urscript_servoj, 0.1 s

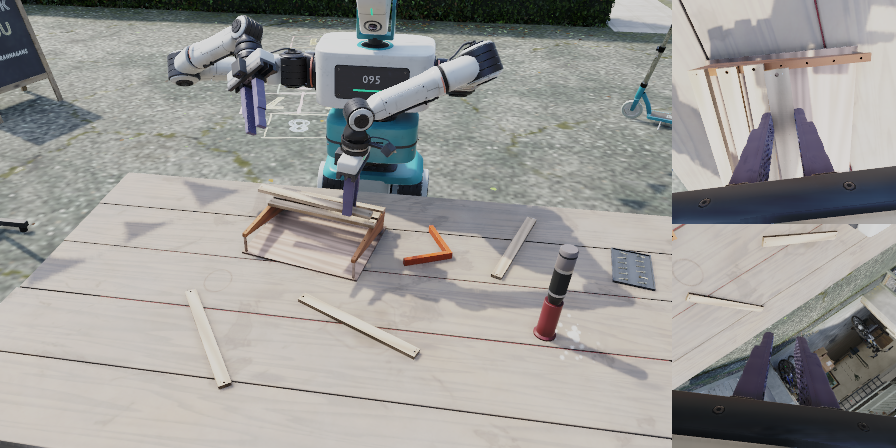R joints 97 71 -59 130 -99 78 94, 483 -231 363, 75 25 -61, 25 75 62, 26. L joints 117 7 -117 90 -58 67 150, 429 -19 131, -4 -7 -100, 99 -16 -3, 25. Torso joints 290. Base. Camera 1597 129 875, -82 -13 -56, -16 99 0
servoj([1.6915, 1.2402, -1.0231, 2.2641, -1.7264, 1.3678, 1.6348]) # right
rq_move(202) # right
servoj([2.0335, 0.1269, -2.0354, 1.5677, -1.0072, 1.1610, 2.6233]) # left
rq_move(204) # left
set_torso([0.290])
set_base([0.000, 0.000, 0.0000])

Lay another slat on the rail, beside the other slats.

servoj([1.6922, 1.2394, -1.0234, 2.2647, -1.7267, 1.3688, 1.6356]) # right
servoj([2.0205, 0.0878, -2.0707, 1.5858, -1.0675, 1.1288, 2.6268]) # left
rq_move(225) # left
